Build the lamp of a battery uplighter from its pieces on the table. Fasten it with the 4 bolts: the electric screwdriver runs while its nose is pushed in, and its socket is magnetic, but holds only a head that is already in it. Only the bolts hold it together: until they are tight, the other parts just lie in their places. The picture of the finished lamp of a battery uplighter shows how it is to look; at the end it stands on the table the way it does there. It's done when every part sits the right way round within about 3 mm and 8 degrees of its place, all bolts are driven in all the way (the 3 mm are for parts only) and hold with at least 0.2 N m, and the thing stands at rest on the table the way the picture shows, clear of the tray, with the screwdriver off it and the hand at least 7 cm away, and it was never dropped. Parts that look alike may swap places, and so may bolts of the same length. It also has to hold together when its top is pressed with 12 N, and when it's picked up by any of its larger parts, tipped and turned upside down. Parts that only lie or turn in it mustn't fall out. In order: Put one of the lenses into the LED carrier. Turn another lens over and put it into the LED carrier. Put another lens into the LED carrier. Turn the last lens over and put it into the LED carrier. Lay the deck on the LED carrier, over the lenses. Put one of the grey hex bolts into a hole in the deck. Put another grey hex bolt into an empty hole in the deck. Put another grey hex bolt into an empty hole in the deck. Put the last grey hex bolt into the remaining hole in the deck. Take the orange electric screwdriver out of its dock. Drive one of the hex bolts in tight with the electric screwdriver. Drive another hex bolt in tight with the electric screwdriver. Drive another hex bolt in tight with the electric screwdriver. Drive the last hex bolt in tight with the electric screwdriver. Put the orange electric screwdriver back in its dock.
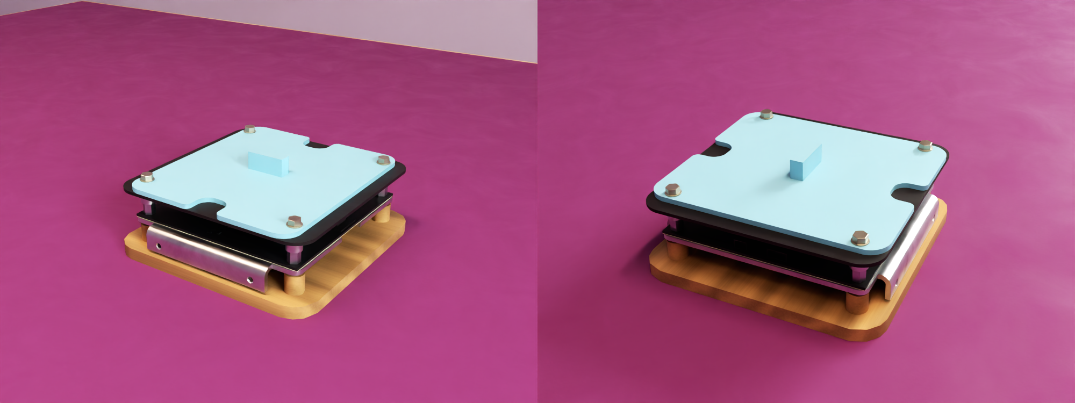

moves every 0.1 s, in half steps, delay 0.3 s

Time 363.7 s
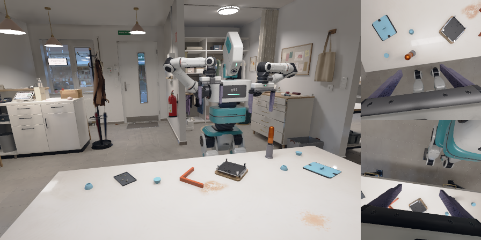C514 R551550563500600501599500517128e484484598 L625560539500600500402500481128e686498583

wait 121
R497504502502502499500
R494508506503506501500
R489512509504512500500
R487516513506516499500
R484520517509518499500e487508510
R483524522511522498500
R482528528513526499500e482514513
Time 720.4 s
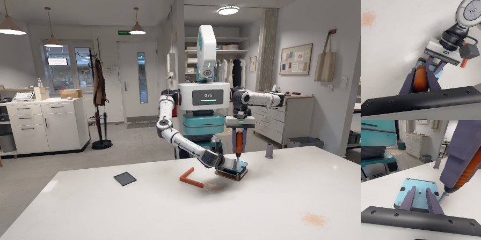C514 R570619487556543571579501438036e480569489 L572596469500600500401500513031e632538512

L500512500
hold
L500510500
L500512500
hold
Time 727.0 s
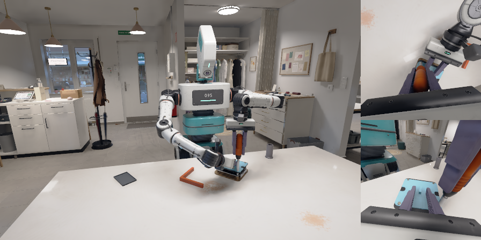C514 R570619487556543571579501438036e480569489 L572598468500600500401500513031e632540512

hold
hold
hold
hold
hold
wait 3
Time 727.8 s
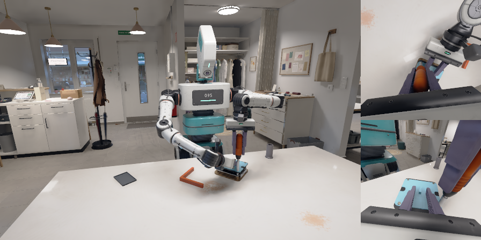C514 R570619487556543571579501438036e480569489 L572598468500600500401500513031e632540512

hold
hold
hold
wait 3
L502506499
L502494499
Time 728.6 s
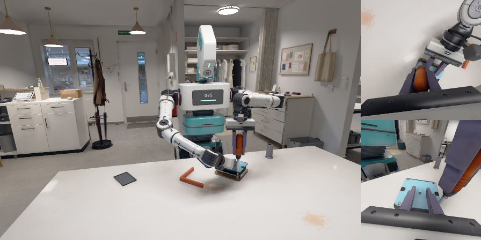C514 R570619487556543571579501438036e480569489 L572598468500600500401500513031e632540512

L500476500
L501460502
L499438503
L499428503
L498432501e497446502
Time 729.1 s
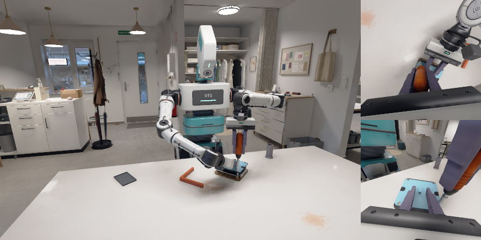C514 R570619487556543571579501438036e480569489 L573595468500600500401500513031e632537512

L500450500e498448504
L500472500
L502490499
hold
hold
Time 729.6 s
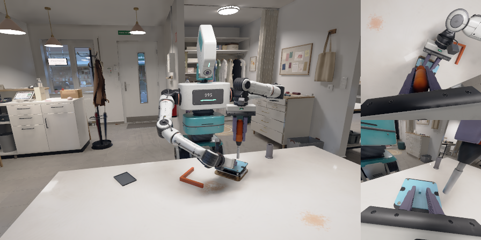C514 R570619487556543571579501438036e480569489 L572579469500600500401500513031e631526512

L499500498
hold
hold
hold
hold
hold
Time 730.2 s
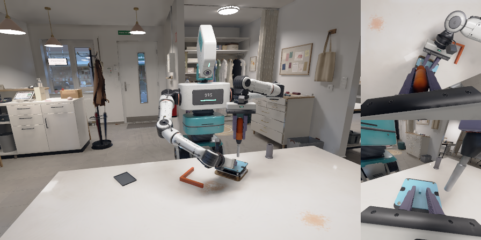C514 R570619487556543571579501438036e480569489 L572579469500600500401500513031e631526512

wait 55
R497514499 L502496499
R496502500 L502482499
R494484499 L504466500500498500500e501468506
R493460500497500502500 L520452513500492500500e519454519
R491440501495500503500 L541448531500488500500e540448534
R476432503487500510500 L559470550500484500500e563462548
R459426506481500514500 L570494563500480500500
R453428508479500515500 L571506569502480499500
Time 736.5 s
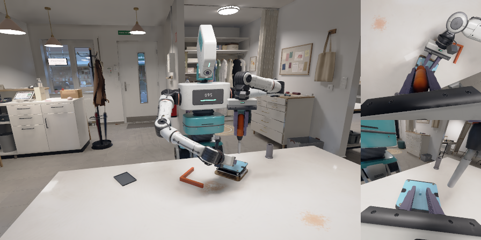C514 R568613487555546570578501438036e475565488 L576571471500600500400500509031e635518516

R455436507481498514500 L571508569502480499500
R463452504486498511500 L572510571503480501500
R476466503493500507500 L575510571503480501500e570512574
R488484503498500504500 L575510571502480499500
L574510570502480499500
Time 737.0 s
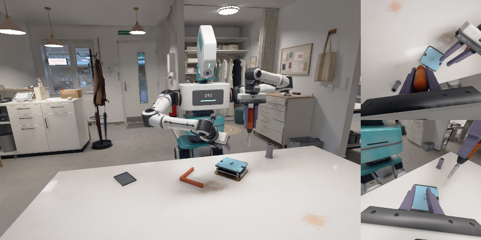C514 R558595488548564560578500438036e460550486 L594570488500600499400500491031e656518533

L574508567502480499500
L576508566502480499500
L577512567502480499500
R500500500 L577516570502480499500
L575516568502480499500
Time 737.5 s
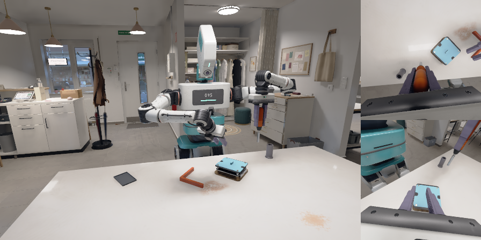C514 R556592489546566559578501438036e459548486 L614573507500600500404500473031e672524557

L574514567502480499500
L571518564502480499500
L562526558502482499500
L541538536502490499500
R500500500 L517550513
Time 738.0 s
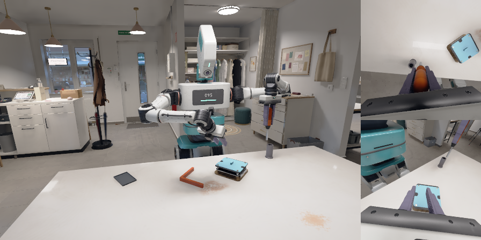C514 R556592489546566559578501438036e459548486 L635577526500600500411500455031e677533587

L504558502
L501560502
L499560503
L499558503
L500550500
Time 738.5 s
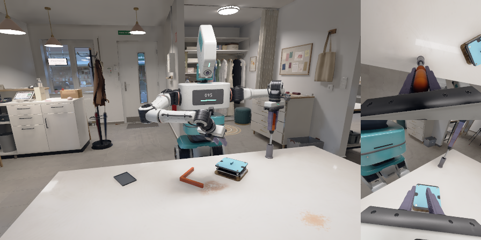C514 R556592489546566559578501438036e459548486 L642591533500600501414500449031e675537598

L499538498
L499526498
L499520498
L500518500
L500518500
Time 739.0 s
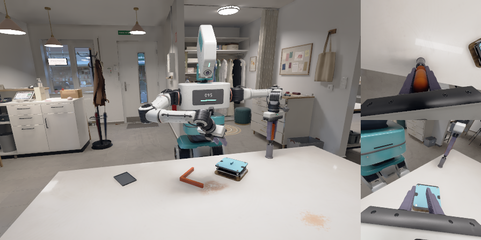C514 R556592489546566559578501438036e459548486 L642604533500600501414500449031e675537600

hold
hold
L500502496
hold
hold
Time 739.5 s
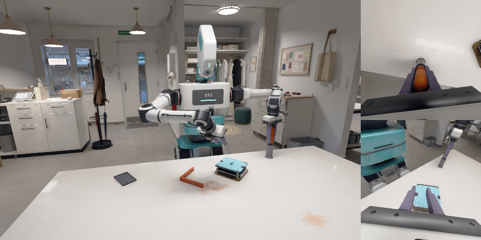C514 R556592489546566559578501438036e459548486 L642608533500600501414501449031e675537600

L500504496498500501527
hold
hold
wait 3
L500498500
L501488502
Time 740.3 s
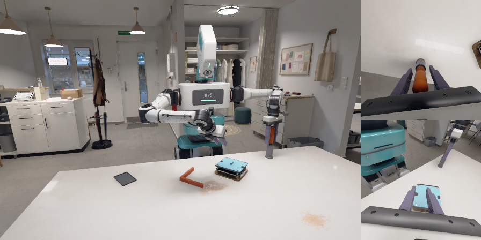C514 R556592489546566559578501438036e459548486 L642609533500600501414500449058e675537599

L502472503
L501452502
L499434498
L501424497
L502422499
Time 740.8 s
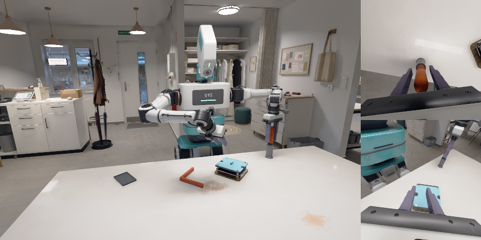C514 R556592489546566559578501438036e459548486 L642603533500600500414500449058e675537600

L499420498
L497418499
L497434499
L497456499
L498478501
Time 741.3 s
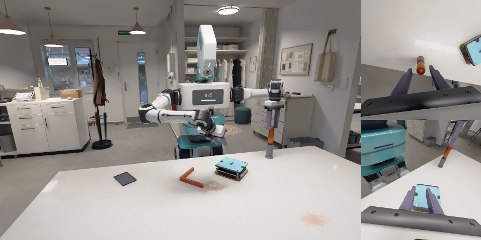C514 R556592489546566559578501438036e459548486 L642581533500600500414500449058e676536596

hold
hold
hold
hold
hold
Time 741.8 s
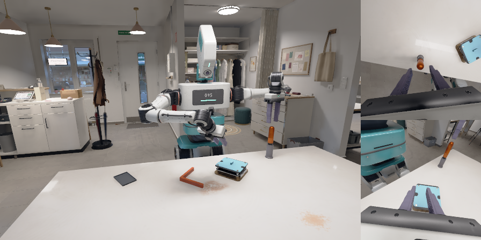C514 R556592489546566559578501438036e459548486 L642575533500600500414500449058e676535593

hold
hold
hold
hold
hold
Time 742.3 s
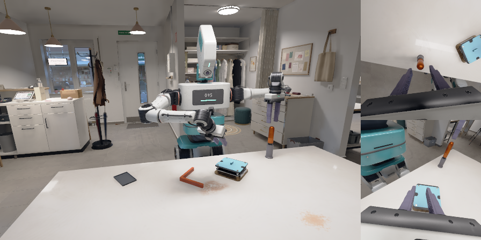C514 R556592489546566559578501438036e459548486 L642575533500600500414500449058e676535593

hold
hold
hold
hold
hold
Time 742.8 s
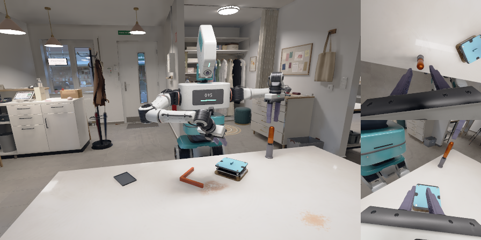C514 R556592489546566559578501438036e459548486 L642575533500600500414500449058e676535593

done
